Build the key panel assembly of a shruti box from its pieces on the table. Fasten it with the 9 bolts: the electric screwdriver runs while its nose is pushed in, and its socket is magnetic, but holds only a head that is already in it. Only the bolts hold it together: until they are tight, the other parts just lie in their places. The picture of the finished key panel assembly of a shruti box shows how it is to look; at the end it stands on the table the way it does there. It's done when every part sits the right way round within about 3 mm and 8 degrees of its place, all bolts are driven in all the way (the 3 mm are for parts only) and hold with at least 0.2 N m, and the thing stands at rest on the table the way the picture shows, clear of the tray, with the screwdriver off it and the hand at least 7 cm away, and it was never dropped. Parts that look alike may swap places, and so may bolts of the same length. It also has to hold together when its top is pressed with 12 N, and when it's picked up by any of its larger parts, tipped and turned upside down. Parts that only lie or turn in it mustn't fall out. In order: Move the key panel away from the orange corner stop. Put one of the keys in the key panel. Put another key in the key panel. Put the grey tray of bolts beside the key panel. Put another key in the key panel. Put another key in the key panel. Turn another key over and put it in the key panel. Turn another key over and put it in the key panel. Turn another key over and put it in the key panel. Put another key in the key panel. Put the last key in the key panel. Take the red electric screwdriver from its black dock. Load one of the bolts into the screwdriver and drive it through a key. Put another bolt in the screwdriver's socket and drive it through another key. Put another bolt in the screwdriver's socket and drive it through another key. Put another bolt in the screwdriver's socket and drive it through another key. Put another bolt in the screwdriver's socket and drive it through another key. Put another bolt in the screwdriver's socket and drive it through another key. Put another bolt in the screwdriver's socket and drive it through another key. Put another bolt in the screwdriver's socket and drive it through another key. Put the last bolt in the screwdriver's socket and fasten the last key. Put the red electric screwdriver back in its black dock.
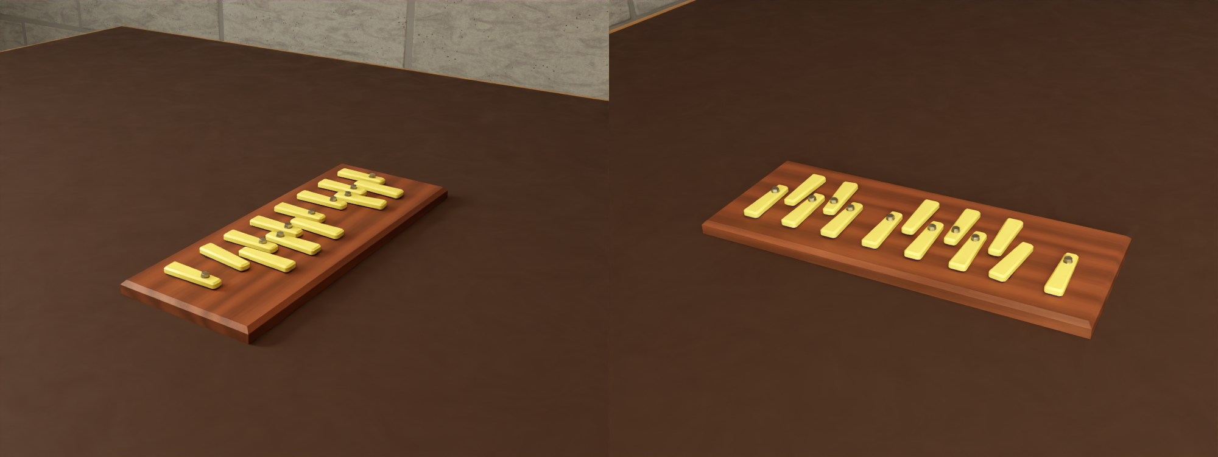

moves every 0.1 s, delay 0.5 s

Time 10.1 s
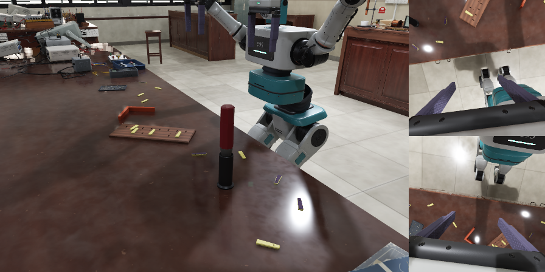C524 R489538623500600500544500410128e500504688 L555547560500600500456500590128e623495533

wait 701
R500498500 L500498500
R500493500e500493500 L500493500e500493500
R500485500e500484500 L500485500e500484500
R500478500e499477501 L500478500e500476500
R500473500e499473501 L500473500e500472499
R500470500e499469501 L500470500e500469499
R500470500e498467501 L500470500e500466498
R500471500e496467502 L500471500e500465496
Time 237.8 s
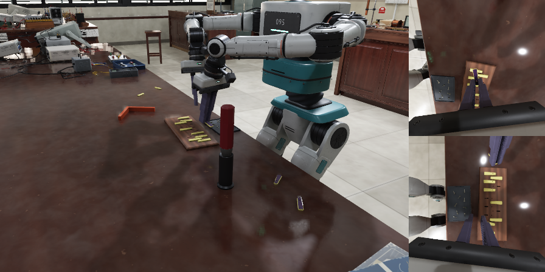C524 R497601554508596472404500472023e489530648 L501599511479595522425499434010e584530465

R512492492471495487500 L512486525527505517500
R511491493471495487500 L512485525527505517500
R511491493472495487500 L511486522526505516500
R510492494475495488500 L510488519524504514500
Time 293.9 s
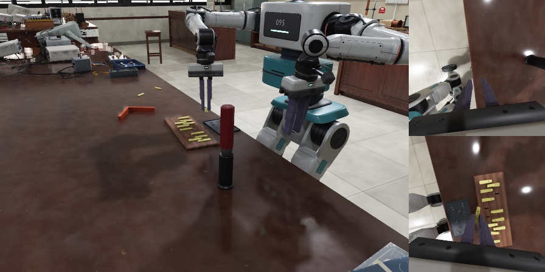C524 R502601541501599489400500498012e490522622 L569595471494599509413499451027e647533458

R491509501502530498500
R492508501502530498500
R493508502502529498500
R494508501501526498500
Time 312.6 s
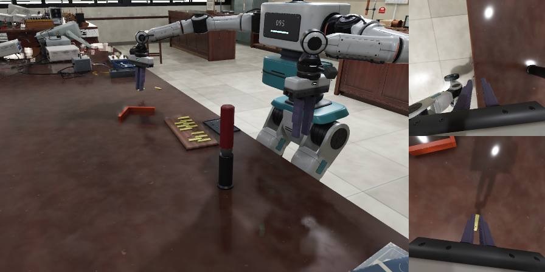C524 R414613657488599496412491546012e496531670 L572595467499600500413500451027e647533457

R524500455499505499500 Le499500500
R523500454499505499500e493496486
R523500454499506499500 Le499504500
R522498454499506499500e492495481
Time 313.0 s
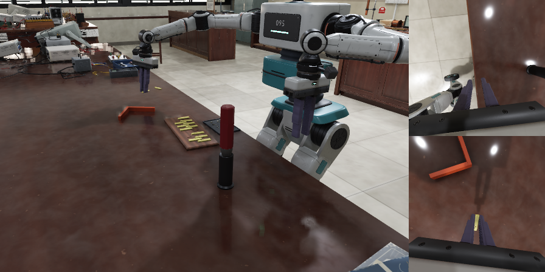C524 R425611637489599497416492553012e497528673 L572595467499600500413500451027e647533457

R523501456500505499500 Le499503500
R522500456499505499500
R523501457499506499500e493498476
R522498455499505499500
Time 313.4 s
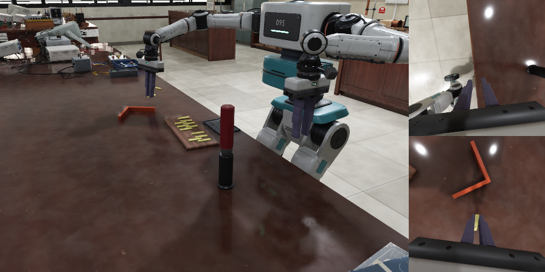C524 R435611617490599497420494560012e495527669 L572595467499600500413500451027e647532457

R522498455499505499500
R522499455499505499500
R524500454499505500500
R524499454499506500500
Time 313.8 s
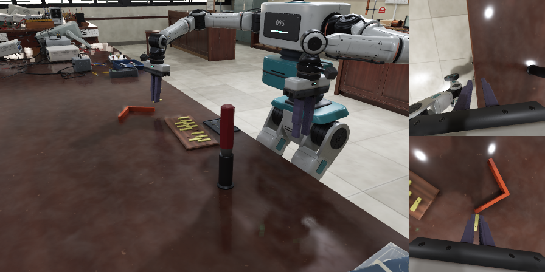C524 R445611597490599497426495567012e492526660 L572595467499600500413500451027e647533457

R523498454499506499500
R522499454499505499500
R522500454499505500500
R523500454499505500500
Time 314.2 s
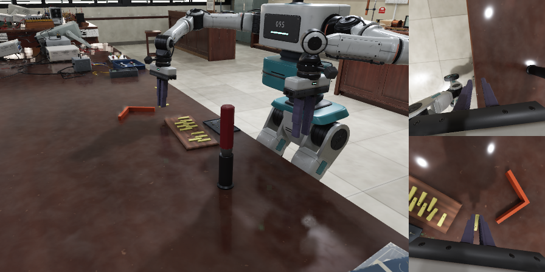C524 R455610578491600497431496573012e489525647 L572595467499600500413499451027e647534457

R523500454499505500500e508499458
R524500455499505500500
R524500456499506500500
R524500457499506500500
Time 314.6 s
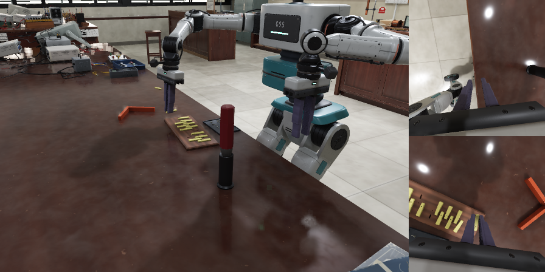C524 R465610557492600497438498578012e488526631 L572595467499600500413500451027e647534457

R524498457499505500500
R521502463499504500500
R514509472499503500500
R507513483498502500500
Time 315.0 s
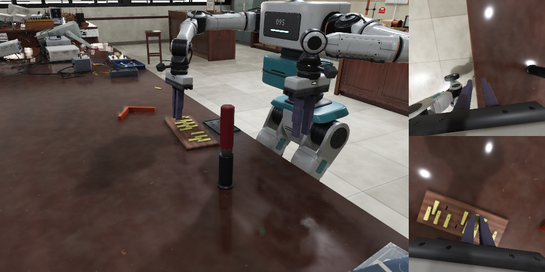C524 R475610537492600497444498583012e492526612 L572595467499600500413500451027e647532457

R502514493
R499510499
hold
hold
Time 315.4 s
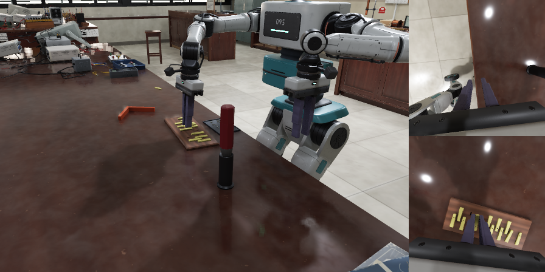C524 R485610521492600497450499587012e500529595 L572595467499600500413500451027e647532457

hold
hold
R500500500501500500500
hold
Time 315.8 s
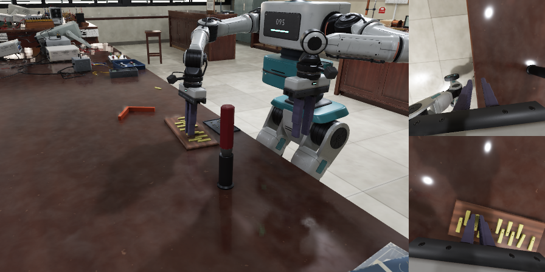C524 R487615515492600495453500588012e503532591 L572595467499600500413500451027e647532457

hold
hold
hold
hold
hold
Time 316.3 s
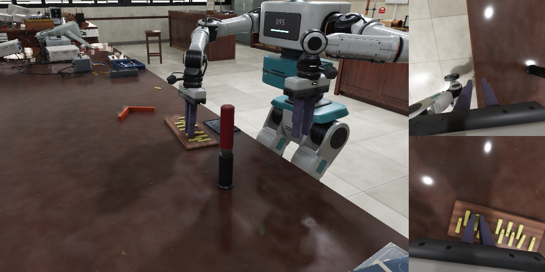C524 R487616515492600496453500588012e503532591 L572595467499600500413500451027e647532457

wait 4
R500501500
R499504500
R499506499
R499506500
R499505501
hold
R500501500
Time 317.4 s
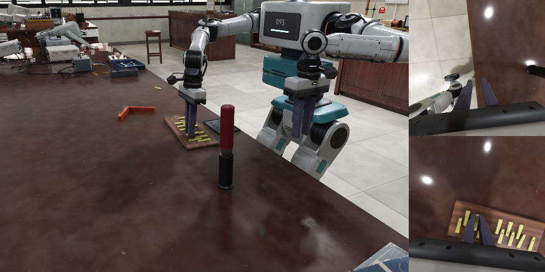C524 R487616515492600496453500588012e504532591 L572595467499600500413500451027e647532457

hold
hold
hold
hold
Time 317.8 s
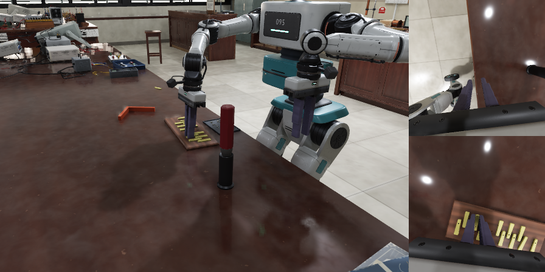C524 R487618515492600496453500588012e504534590 L572595467499600500413500451027e647532457

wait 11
R499500500
hold
hold
hold
hold
hold
hold
hold
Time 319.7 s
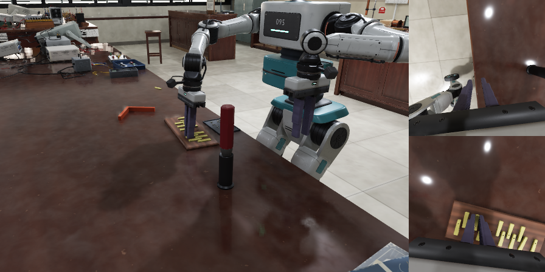C524 R487618515492600496453500588012e504534590 L572595467499600500413500451027e647532457

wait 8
R500500500500500500514
R500500500500500500508
hold
hold
hold
R500500500
hold
hold
hold
hold
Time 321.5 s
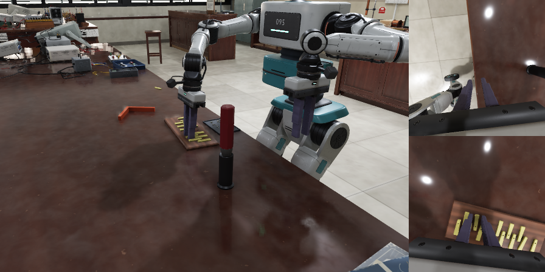C524 R487618515492600496453500588021e504534590 L572595467499600500413500451027e647532457

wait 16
R500497500
R500491500
R498482504
R496474510500501500500
R493478523500504499500
R490489537500507499504
R488498547501509499500
R487501551501510499500
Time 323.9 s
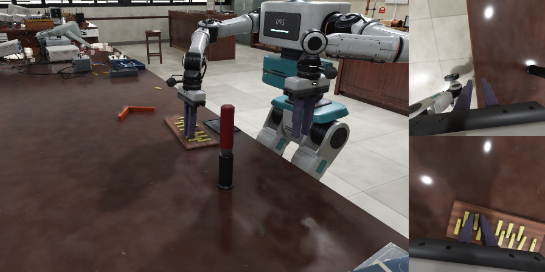C524 R487617515492600496453500588020e504533591 L572595467499600500413500451027e647532457

R485501552501510499500
R485501552501510499500
R486501551501510499500
R486501550501509499500e495494544
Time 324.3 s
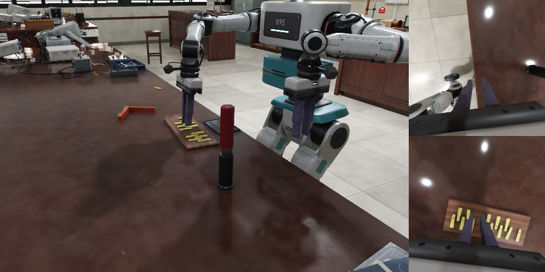C524 R484608525492600496458500591020e497527601 L572595467499600500413500451027e647532457

R486501550501509498500 Le498504499
R486501550500509499503e501497543
R486502550501509499500
R486499549501510499500
